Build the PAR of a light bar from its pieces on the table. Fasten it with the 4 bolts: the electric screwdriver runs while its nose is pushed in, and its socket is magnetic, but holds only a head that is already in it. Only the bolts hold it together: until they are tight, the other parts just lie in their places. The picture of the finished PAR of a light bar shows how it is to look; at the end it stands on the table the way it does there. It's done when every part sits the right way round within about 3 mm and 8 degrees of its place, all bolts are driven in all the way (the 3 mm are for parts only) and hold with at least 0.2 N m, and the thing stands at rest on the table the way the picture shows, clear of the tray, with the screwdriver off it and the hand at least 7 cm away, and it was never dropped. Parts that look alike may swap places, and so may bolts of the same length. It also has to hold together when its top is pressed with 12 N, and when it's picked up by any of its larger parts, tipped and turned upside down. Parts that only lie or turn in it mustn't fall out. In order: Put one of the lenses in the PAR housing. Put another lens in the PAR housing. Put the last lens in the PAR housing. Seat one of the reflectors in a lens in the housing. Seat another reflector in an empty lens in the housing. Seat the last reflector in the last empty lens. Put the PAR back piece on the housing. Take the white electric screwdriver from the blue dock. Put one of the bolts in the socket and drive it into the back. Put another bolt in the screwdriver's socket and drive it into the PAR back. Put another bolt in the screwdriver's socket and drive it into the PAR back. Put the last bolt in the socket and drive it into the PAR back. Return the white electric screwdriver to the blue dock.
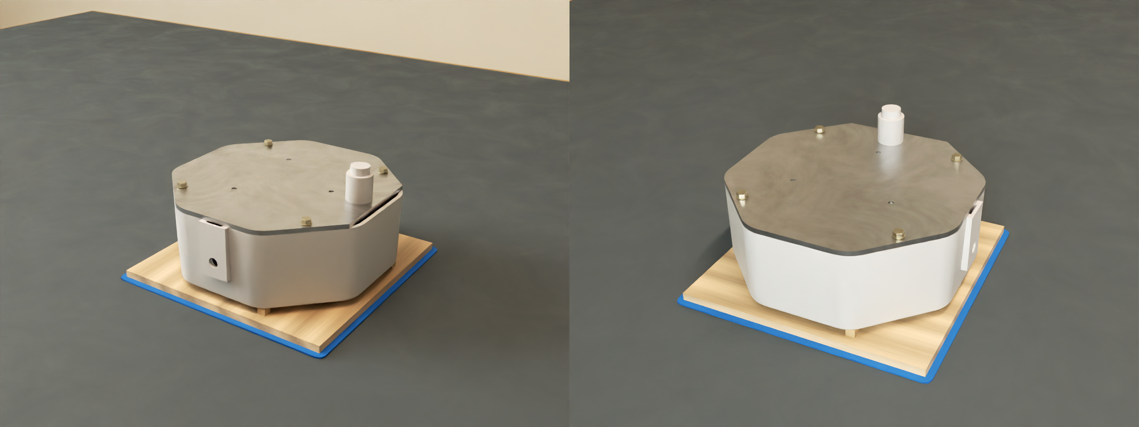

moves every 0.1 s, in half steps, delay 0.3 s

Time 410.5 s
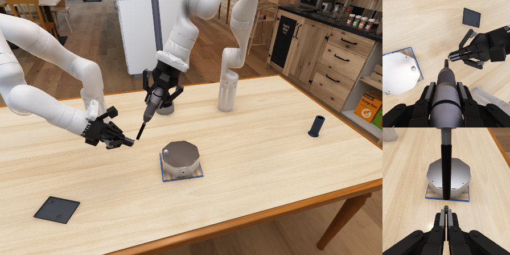C537 R451631399575562522527501404001e354519415 L473595406458590487409459511032e550500479

R504492500 L501498498494512498500
R504492500 L500498500484530496500
L500500500479546494500
R502496501 L500502500477552493500
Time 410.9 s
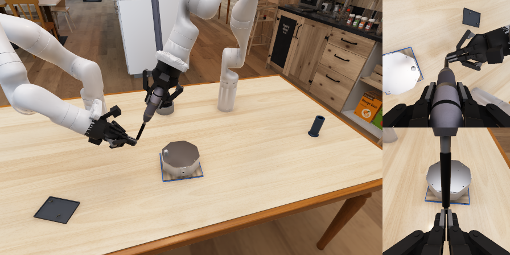C537 R453631400575562522527501404001e355518415 L473595406458590487409459511032e550500479

L501502498477552493500
L500502500474552494500
L500502500477552493500
L500500500475550492500
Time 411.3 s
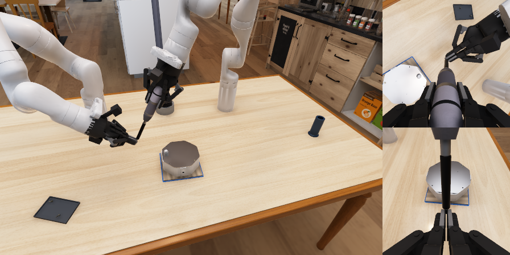C537 R453630400575563522527501404001e356517416 L473595406458590487415467542032e552500478

L500500500477550493500
L500500500477552493500
L500498500477552493500
L500498500475552492500
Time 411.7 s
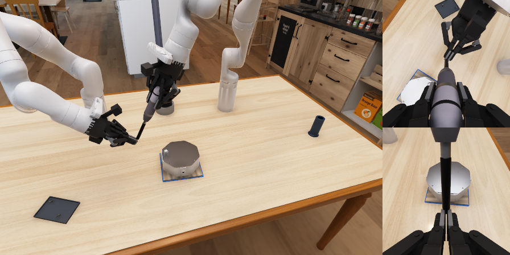C537 R454630400575562522527501404001e356517416 L472595406458590487436481575032e555501476

L500498500477550493500
L500500500477548493500
L500500500483536495500
L500498500
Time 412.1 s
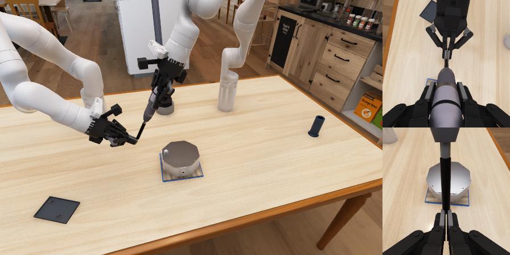C537 R454629400575562522527501404001e356517416 L472594406458590486468499595032e558502474

L502498501500502500500
L502498501504494501500
L500498500504494500500
L500500500504494500500
